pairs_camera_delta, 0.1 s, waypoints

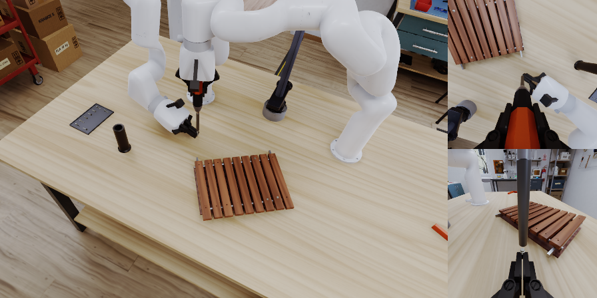R -118 -66 1084, 80 60 -4, -52 64 -56, 2. L -82 -190 906, -7 62 78, -100 -6 -4, 31. Camera 887, 8 -62 -78

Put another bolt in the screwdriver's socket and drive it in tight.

R: position x=+0 y=+0 z=+0 rotation rx=+0.2 ry=+0.0 rz=+0.3 grip=-2 | L: position x=+0 y=+4 z=+7 rotation rx=-0.2 ry=-0.3 rz=+0.0 grip=-31
